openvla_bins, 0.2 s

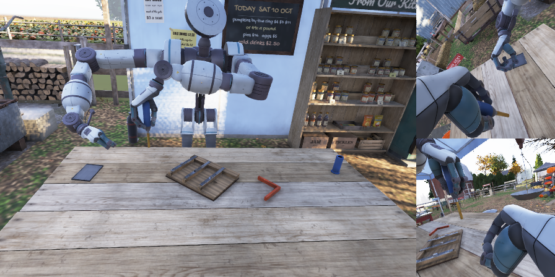R -466 40 1226, 74 55 39, 38 14 -92, 0, tips 24 51 133, 28 66 135, 9 55 83. L -283 -67 1114, 12 95 30, 94 -21 27, 21, tips 21 -31 153, 34 -74 154, 8 -72 154. Base. Camera 750, 5 -90 -43

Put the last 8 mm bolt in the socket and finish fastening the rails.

147 130 122 142 152 116 0 128 128 128 128 128 128 128 128 128 121 132 128 128 132 130 14 128 128 128 128 128 128 128 128 128 128 128 128
